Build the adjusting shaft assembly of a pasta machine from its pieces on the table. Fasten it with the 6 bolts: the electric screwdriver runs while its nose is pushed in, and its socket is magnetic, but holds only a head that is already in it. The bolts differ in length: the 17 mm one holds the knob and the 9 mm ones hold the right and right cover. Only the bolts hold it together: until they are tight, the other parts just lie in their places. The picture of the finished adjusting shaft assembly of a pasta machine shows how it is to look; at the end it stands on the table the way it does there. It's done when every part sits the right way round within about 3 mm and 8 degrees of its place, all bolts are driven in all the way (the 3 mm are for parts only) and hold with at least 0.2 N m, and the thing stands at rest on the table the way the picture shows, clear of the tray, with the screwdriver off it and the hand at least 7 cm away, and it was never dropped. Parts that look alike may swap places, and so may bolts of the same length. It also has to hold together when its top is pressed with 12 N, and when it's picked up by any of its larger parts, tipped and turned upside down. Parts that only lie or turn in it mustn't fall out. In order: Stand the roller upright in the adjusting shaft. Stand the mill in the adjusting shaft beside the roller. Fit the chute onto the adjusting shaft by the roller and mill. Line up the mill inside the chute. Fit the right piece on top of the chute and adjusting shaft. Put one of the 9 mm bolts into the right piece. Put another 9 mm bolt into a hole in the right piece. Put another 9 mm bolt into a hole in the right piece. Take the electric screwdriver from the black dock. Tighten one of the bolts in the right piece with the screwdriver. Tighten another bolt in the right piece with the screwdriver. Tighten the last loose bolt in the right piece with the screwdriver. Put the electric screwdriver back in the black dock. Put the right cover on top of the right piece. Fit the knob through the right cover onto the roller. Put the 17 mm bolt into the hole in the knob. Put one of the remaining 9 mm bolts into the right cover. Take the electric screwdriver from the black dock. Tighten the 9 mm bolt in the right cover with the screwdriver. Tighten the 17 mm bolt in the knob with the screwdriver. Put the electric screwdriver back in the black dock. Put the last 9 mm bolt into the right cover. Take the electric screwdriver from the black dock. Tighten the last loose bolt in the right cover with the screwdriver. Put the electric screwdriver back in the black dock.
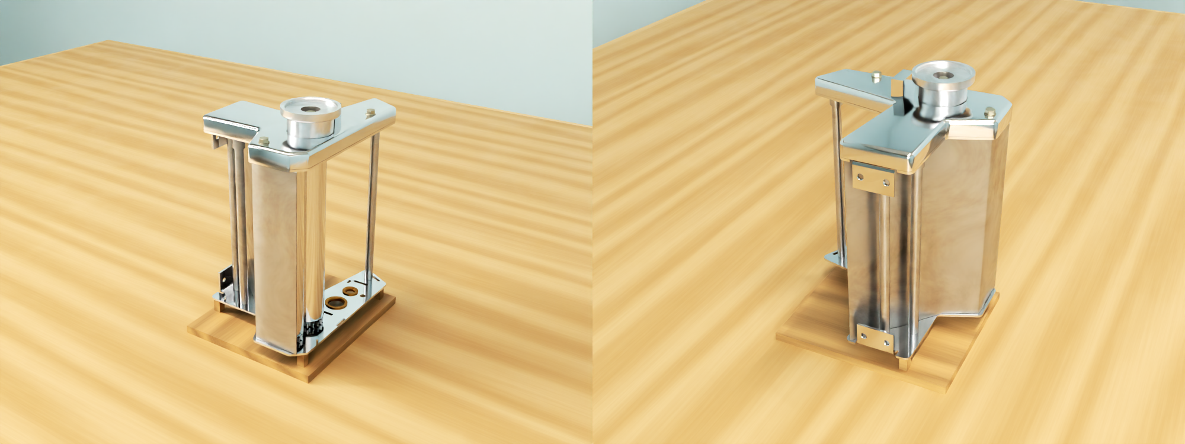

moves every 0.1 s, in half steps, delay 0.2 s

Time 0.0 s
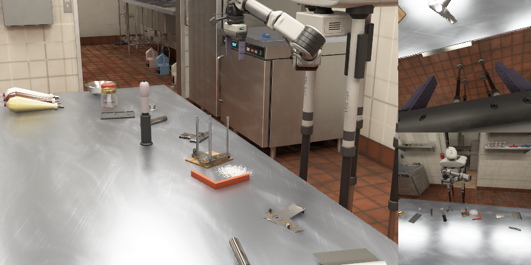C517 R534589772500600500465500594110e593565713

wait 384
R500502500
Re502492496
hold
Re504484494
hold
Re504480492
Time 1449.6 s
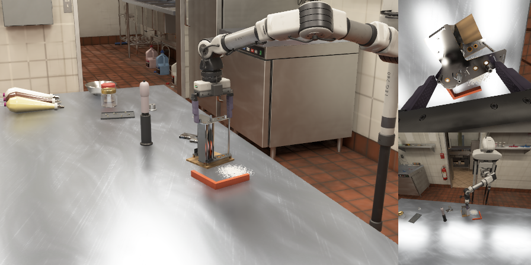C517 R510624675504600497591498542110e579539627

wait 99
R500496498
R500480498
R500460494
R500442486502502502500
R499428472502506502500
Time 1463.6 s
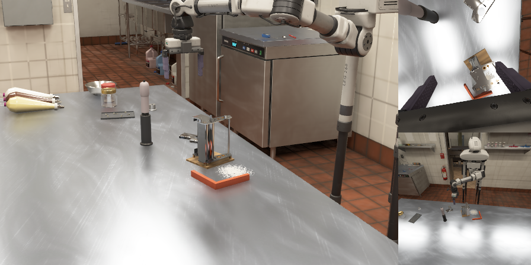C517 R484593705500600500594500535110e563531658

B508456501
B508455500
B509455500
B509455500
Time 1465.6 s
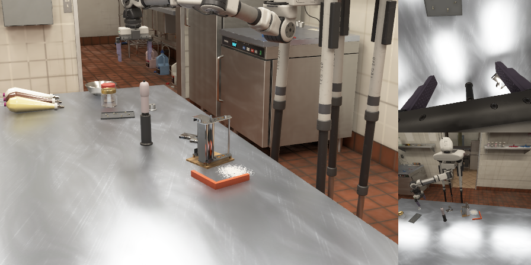C517 R433593788500600500594500535110e512531741

B507465501
B506466500
B506468499
B505470500
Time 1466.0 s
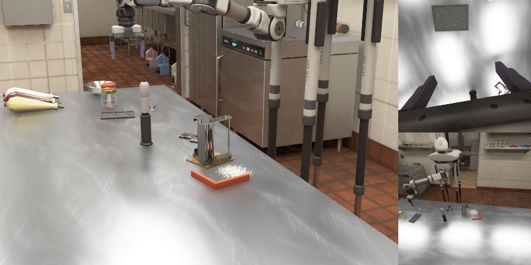C517 R425594801501600500593500536110e504531755

B505472500
B505474500
B505476500
B504478500
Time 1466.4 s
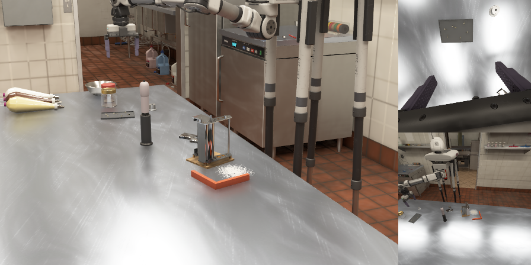C517 R418593813500600500594500535110e497531767

B504481500
B503483500
B503485500
B502487500
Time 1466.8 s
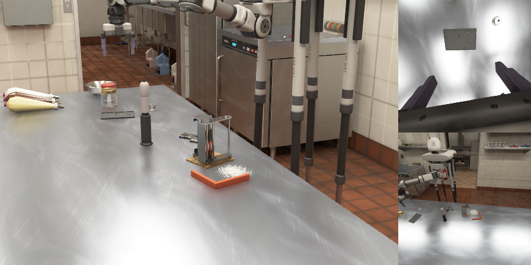C517 R413593821500600500594500535110e492531775

B502490500
B501493500
B501495500
hold
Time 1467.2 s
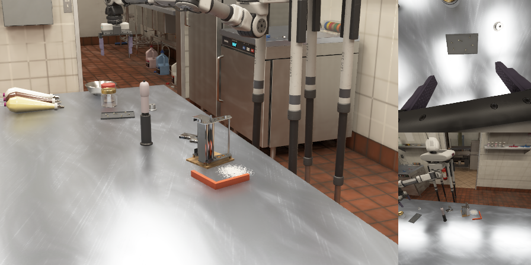C517 R411593825500600500594500535110e489531780

hold
hold
hold
hold
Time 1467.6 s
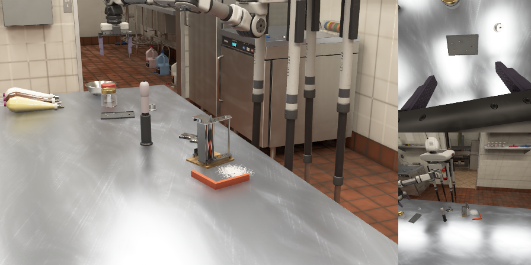C517 R410594826500600500594500535110e488531781

hold
hold
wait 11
R500512500
R500530500
